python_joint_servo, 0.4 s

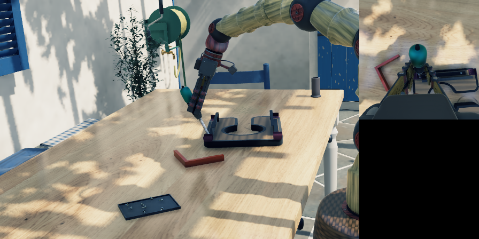R joints 37 2 57 45 18 60 -55, 643 -367 145, 37 6 -93, 18 -98 1, 30. Torso joints 2. Base. Camera 21 1320 591, 36 -89 -26, -93 -36 -8
arm.servo_j([0.648, 0.040, 1.003, 0.792, 0.319, 1.052, -0.960])
arm.gripper.move(0.030)
torso.move(0.002)
base.move(0.000, 0.000, 0.000)

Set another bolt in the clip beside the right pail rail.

arm.servo_j([0.626, 0.065, 0.955, 0.732, 0.269, 1.153, -0.857])
arm.gripper.move(0.000)
